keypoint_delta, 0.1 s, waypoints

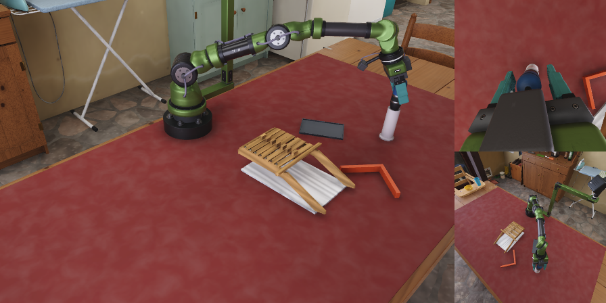R 553 607 1173, 40 91 -5, -8 -2 -100, 64. Camera 771, 0 58 82, 100 -1 0

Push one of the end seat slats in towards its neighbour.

R483462502501500499501501499
